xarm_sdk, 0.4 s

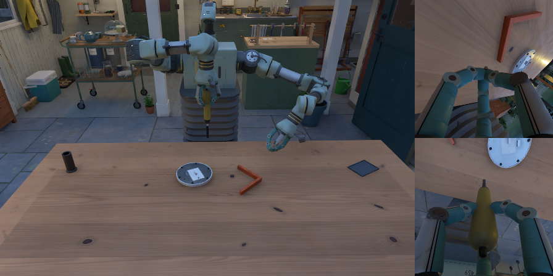R 417 -13 1061, -5 0 -100, -25 -97 1, 23, tips 0 -20 145, 17 9 145, -16 9 146. L 462 271 851, 20 -57 -80, 90 -22 38, 0, tips 0 5 143, 5 0 143, -5 -4 143. Base. Camera 1532 -4 1545, -86 -1 -51, 0 100 -1
right.set_servo_cartesian([417.4, -13.0, 1061.4, 179.3, 2.6, -14.4])
right.set_gripper_position(135)
right.move_thumb(0.0, -19.9, 145.5)
right.move_index(17.4, 9.2, 145.0)
right.move_middle(-16.0, 9.3, 146.0)
left.set_servo_cartesian([462.5, 271.3, 850.6, 154.4, 28.2, 63.7])
left.set_gripper_position(0)
left.move_thumb(0.0, 5.1, 142.9)
left.move_index(4.9, -0.2, 142.7)
left.move_middle(-4.6, -3.8, 143.4)
base.move(0.0, 0.0, 0.0)

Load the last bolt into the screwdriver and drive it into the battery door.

right.set_servo_cartesian([417.3, -12.8, 1062.5, 179.3, 2.5, -14.4])
right.set_gripper_position(47)
right.move_thumb(2.0, 10.1, 127.4)
right.move_index(-15.7, -13.8, 117.9)
right.move_middle(12.0, -8.6, 126.0)
left.set_servo_cartesian([439.3, 185.6, 846.4, 130.2, 8.7, 26.2])
left.set_gripper_position(192)
left.move_thumb(0.0, -16.8, 126.9)
left.move_index(-24.0, 13.5, 115.8)
left.move_middle(24.3, 14.2, 115.5)
base.move(0.0, -0.1, 0.0)
